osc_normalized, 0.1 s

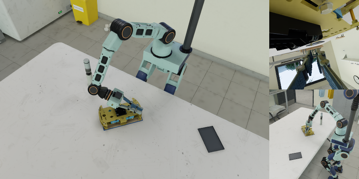R 495 99 840, -24 90 -36, -97 -26 -1, 12. Base. Camera 1087 396 1830, -55 -31 -77, -52 85 3

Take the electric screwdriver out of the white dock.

[-0.007, -0.066, 0.060, -0.044, -0.021, 0.006, 0.25, 0.000, 0.000, 0.000]
